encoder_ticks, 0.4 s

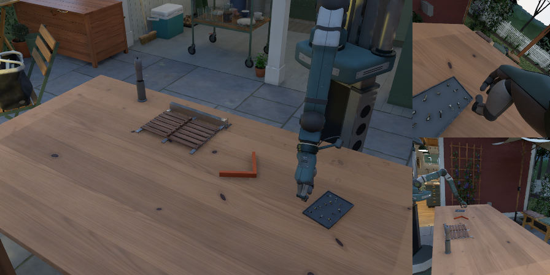R joints -40 60 97 -16 16, 513 413 59, -6 16 -98, 89 46 2, 4, tips 18 33 107, 18 61 108, 6 43 74. Torso joints 711. Base. Camera 1239 1015 880, -43 -71 -55, -85 52 -1
1592,2732,3149,1865,2229,4,18,33,107,18,61,108,6,43,74,711,0,0,2048

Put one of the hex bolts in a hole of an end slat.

1564,2736,3146,1864,2229,4,18,33,107,18,61,108,6,43,74,711,0,0,2048
